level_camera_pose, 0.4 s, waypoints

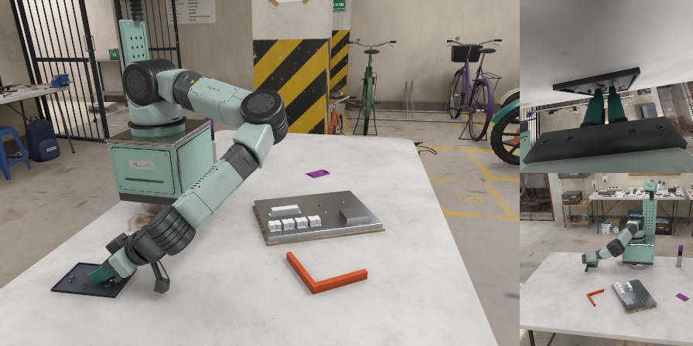R -359 490 649, -80 58 19, -23 0 -97, 12. Camera 1271, -1 37 93, 100 2 0
R410622412420558519477500403012

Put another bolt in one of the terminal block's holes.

R410622412420558519477500403005
